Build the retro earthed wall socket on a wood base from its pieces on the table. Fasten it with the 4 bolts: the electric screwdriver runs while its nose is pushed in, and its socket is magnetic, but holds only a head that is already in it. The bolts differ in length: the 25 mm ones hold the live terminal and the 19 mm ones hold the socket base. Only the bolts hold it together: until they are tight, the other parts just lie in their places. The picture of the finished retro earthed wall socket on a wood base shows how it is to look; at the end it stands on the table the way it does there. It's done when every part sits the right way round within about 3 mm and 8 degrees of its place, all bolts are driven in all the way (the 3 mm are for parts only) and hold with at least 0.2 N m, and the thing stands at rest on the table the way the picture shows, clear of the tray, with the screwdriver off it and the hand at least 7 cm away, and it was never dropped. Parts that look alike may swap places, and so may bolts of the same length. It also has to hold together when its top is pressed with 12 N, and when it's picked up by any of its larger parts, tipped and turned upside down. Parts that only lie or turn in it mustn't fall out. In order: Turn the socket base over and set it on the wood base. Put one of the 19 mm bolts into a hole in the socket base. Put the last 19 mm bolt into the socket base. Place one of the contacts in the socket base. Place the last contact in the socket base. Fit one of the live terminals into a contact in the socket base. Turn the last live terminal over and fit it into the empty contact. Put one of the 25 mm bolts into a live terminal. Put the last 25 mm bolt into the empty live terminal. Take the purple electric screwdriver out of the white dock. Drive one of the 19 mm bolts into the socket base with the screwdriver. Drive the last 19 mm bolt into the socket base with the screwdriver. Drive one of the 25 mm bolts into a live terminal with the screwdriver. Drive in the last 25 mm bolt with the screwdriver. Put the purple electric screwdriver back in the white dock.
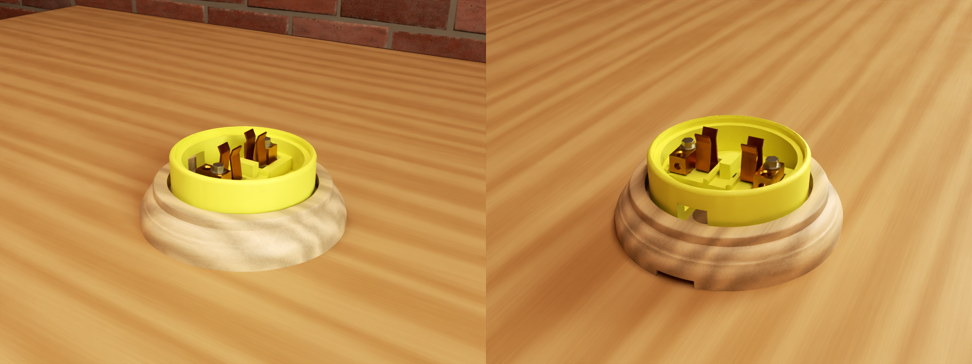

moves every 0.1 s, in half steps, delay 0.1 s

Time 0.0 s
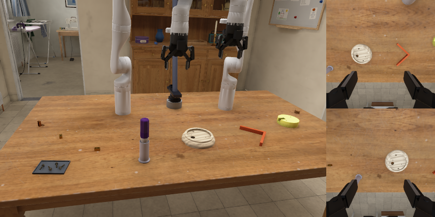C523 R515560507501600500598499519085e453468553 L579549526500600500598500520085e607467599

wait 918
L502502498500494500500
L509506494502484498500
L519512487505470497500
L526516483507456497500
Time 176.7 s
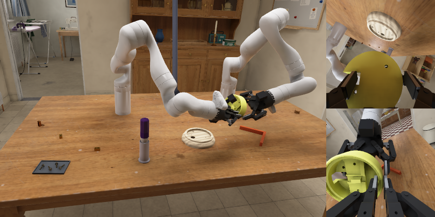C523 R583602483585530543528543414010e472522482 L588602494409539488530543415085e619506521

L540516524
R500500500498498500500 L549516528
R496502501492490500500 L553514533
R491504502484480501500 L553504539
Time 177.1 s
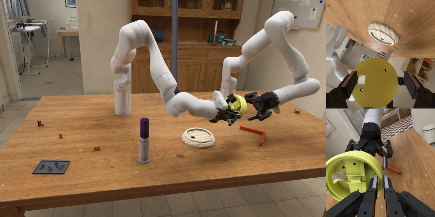C523 R582602483583532546532540414010e472522482 L599605501409539488530543415085e627509520

R487508505473468503500 L555486552e559482532
R482512509464458505500 L558468558
R479514512458450506500 L557458550
R478516510454446505500e558504524 L551462541e540470545
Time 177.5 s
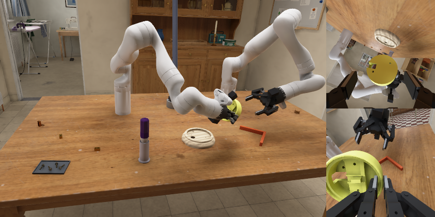C523 R579604484568546557554521418010e479523484 L609600511409539488530544415085e637504528

R480518510452444505500 L537470540e540470547
R480518510452444507500 L520480545
R478516508450444506500 L508488542
R478514506450444506500 L506492532
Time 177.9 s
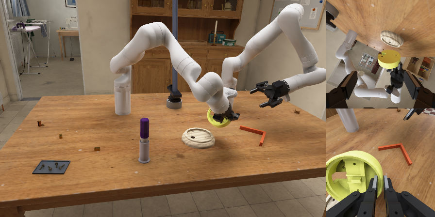C523 R574609486539572558585496447010e491522491 L615595520409539488530544415085e643499536

R479514504450444506500 L501496516
R478514506452444507500
R478514506452444507500
R477512504450444506500 L500500500
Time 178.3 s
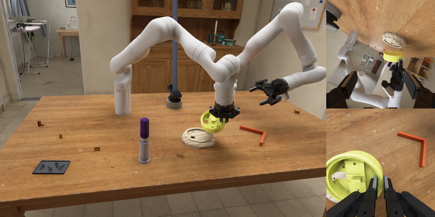C523 R570612487519588543598488483010e499515501 L615595522409539488530544415085e643498537

R477510504450444506500
R479510504452446507500
R481510504454450507500
R484508501460456504500e512454572
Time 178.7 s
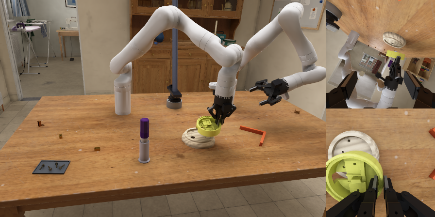C523 R565615488504599515597493525010e503504516 L615595522409539488530544415085e643498537

R489504502471468504500
R492502500483482503500
R498500502491492502500
hold
